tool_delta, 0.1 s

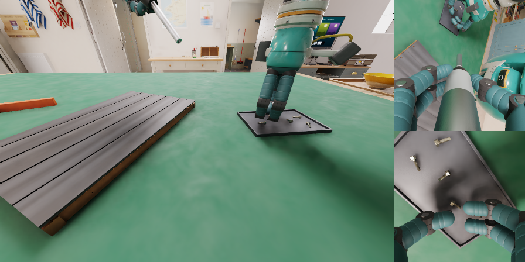R 148 125 252, -2 100 -3, -50 -3 -87, 10, tips 0 -14 129, 12 13 130, -12 13 130. L -94 -83 339, 56 65 -51, 24 -72 -65, 19, tips 0 20 145, 12 -16 147, -12 -17 146. Base. Camera 136, 0 54 84, 100 0 0

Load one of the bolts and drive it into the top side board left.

R500500504500500500501t500500500i500501501m500500500 L500500499500500500485t500473487i500521492m500527486 B500500500
